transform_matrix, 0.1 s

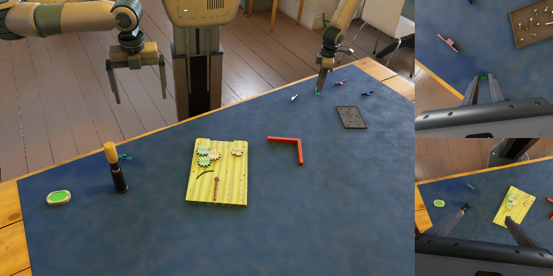R 460 -246 1109, 0 0 -100, 0 100 0, 128. L 90 558 795, 0 0 -100, 94 -33 0, 28. Base. Camera 1318 -180 1736, -71 11 -69, 16 99 0
right matrix: -1.000 -0.005 0.002 0.460 -0.005 1.000 0.001 -0.246 -0.002 0.001 -1.000 1.109; gripper: 0.128
left matrix: 0.330 0.944 0.002 0.090 0.944 -0.330 -0.005 0.558 -0.004 0.004 -1.000 0.795; gripper: 0.028
base: 0.000 0.000 0.000

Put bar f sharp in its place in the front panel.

right matrix: -1.000 -0.004 0.002 0.460 -0.004 1.000 0.000 -0.246 -0.002 0.000 -1.000 1.109
left matrix: 0.344 0.939 0.003 0.089 0.939 -0.344 0.003 0.557 0.004 0.002 -1.000 0.787; gripper: 0.026
